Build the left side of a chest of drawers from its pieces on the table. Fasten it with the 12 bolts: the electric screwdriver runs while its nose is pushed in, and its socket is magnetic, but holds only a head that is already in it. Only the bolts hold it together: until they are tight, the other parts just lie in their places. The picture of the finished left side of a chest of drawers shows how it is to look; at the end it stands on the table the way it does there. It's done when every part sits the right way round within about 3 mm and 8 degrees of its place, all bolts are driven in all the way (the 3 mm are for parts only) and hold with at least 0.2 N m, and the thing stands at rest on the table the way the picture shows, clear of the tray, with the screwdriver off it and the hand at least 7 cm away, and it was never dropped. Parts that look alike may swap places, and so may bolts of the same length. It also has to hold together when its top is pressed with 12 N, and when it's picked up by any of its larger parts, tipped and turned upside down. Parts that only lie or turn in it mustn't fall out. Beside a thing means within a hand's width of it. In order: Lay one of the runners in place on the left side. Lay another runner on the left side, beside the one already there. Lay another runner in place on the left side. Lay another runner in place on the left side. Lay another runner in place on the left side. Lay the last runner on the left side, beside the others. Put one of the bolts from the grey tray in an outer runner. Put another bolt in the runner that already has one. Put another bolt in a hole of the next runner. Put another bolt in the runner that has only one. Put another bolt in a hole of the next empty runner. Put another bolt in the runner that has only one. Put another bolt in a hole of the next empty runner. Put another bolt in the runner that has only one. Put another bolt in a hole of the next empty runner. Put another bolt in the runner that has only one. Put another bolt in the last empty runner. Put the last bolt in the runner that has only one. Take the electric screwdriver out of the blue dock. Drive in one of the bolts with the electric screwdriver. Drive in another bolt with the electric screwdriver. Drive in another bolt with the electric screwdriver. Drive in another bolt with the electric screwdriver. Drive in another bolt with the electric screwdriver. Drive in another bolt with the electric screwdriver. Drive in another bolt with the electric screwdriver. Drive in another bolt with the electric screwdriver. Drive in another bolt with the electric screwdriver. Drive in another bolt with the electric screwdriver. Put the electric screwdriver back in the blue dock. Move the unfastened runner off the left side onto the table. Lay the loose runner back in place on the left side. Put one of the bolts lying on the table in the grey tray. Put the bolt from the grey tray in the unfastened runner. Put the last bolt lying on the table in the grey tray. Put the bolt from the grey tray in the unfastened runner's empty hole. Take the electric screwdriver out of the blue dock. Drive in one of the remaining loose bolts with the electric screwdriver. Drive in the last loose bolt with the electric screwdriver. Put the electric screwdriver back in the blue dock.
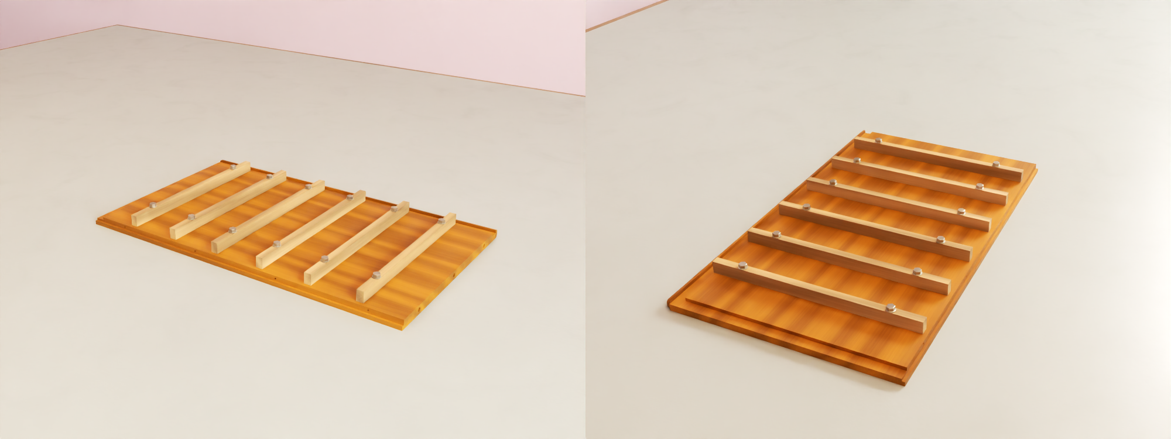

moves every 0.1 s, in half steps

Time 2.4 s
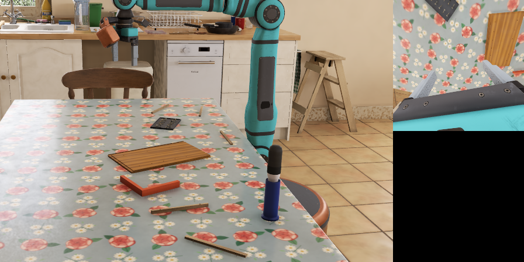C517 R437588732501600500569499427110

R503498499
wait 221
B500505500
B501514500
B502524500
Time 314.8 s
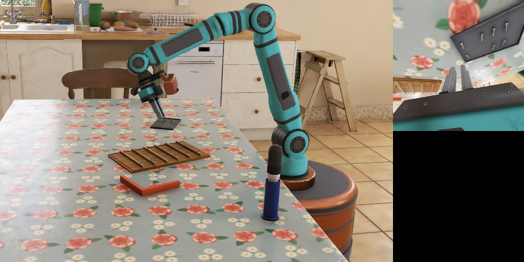C517 R471646760548586480538501592012

R513498613486476455500
R509496589491480463500
R507496559496486476500
hold
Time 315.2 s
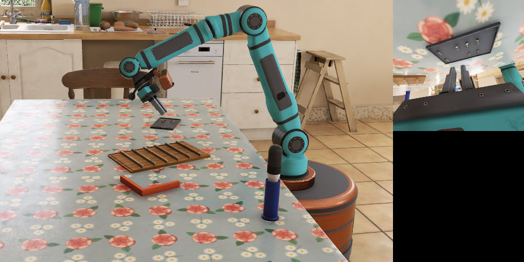C517 R472646773564574480528501596012

R503498514502496494500
hold
hold
R503498499
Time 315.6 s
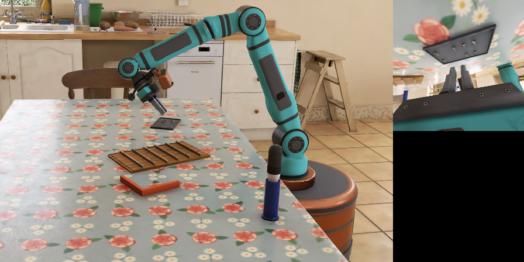C517 R472646775566573481528500596012

hold
hold
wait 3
R499502502
R492514502500502500500
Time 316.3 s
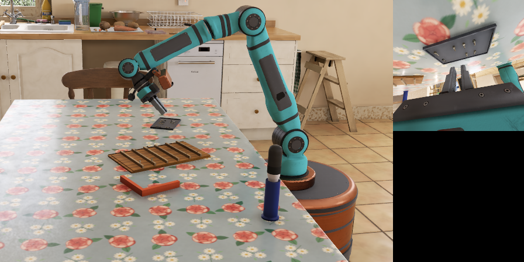C517 R472646774566573481527500596012

R483528504
R480544506500504500500
R481550507500506500500
R488546504
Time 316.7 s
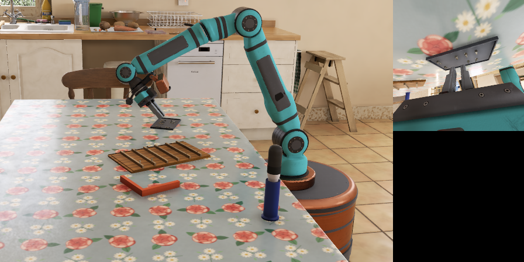C517 R469652775566572480529500596012

R494534501
R500520500
R502508501
hold
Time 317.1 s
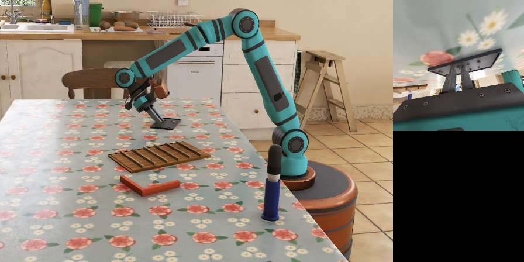C517 R468657775566572479531500595012

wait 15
R502500501502500501497
hold
hold
R502500501501500503507
hold
hold
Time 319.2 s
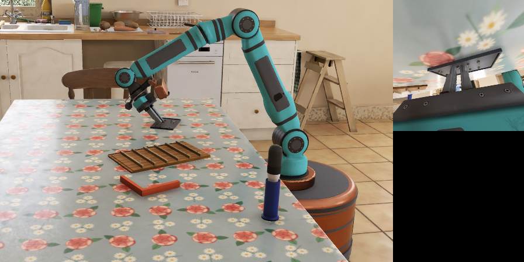C517 R468657775565573479531500595010

R502500501500500500507
R503500499500500500507
R503500499500500500507
R503500499502500501507
hold
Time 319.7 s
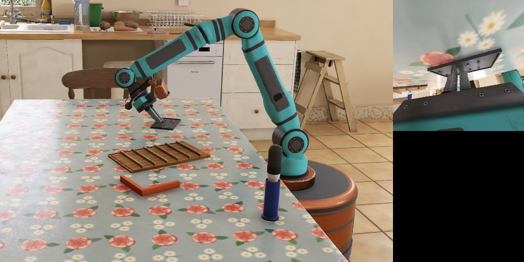C517 R468657775566572479531500595007

hold
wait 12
R503498499
R503486499502500508500
R502468497504502517500
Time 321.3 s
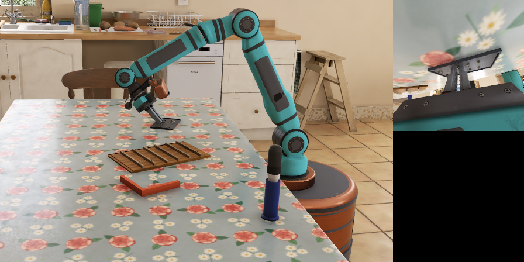C517 R468657775565574480531500595007

R504454472509504527500
R507446441511510535500
R512458403514514540500
R517470378513518542500
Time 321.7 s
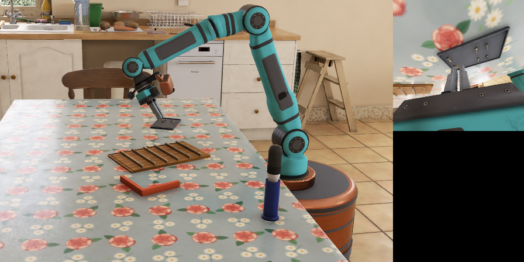C517 R469650766549585482535499593007

R519484363513522542500
R522490355514522540500
R522492355516524539500
R522492355517524537500
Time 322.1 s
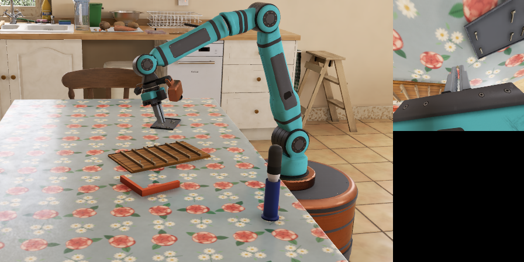C517 R471648744528595487547499588007

R521492357518524538500
R521492357518522538500
R519492355519522536500
R518490354521522535500
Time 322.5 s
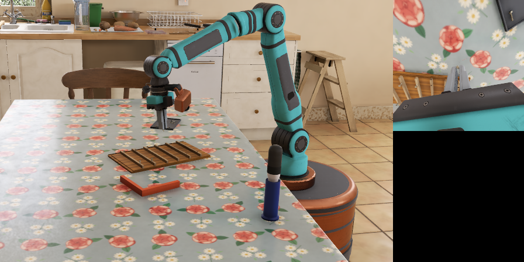C517 R474647722508600496557499582007

R518490357523522534500
R520488358523522534500
R522488362526522533500
R524486363526522533500
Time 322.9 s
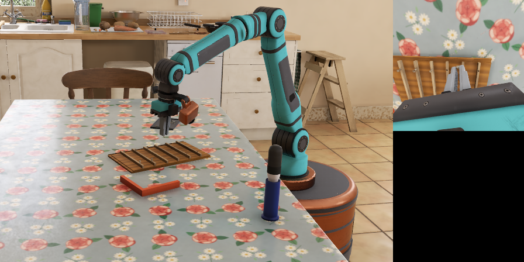C517 R476646702493599508566499575007

R523488360527522532500
R524488359528522530500
R523488358528522530500
R523488360529522528500
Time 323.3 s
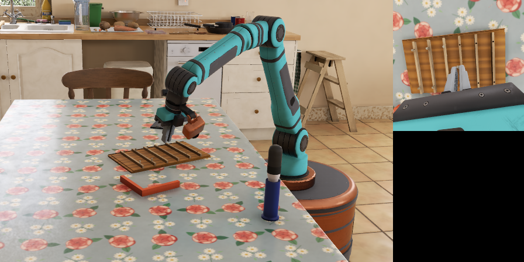C517 R479644677477593528576499565007

R521494371530522527500
R516508387528520523500
R508526424522514517500
R498540466514508511500
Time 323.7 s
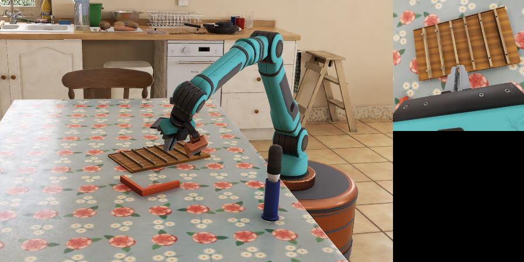C517 R481646660470585544582499557007

R493534496
R495522508
hold
hold
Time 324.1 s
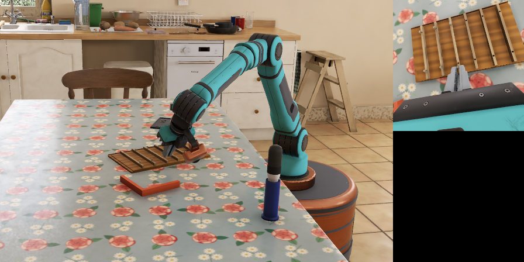C517 R481650660469584546583500556007

hold
hold
R499496502
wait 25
R497498508
R495498511
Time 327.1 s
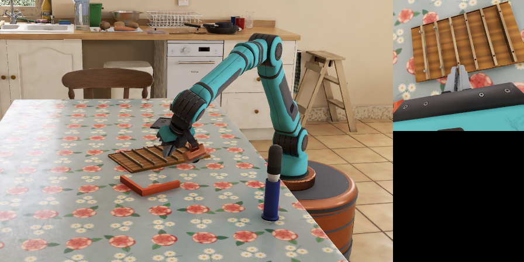C517 R480650660469584546583499556007

R492500516
R490500515
R490502515
R492504512
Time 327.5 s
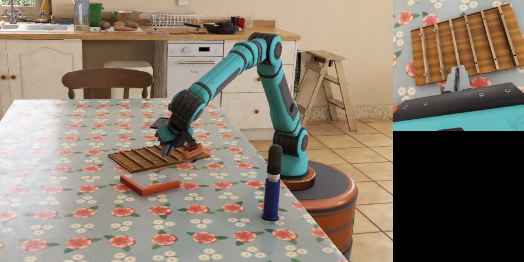C517 R479651662469584545583499556007

R495504508
hold
hold
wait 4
R501498506
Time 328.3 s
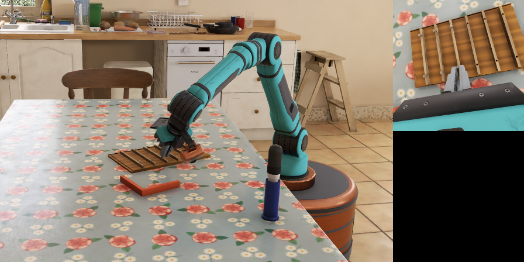C517 R478651663469584545583499556007

hold
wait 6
R501498503
R501502503
R501506503
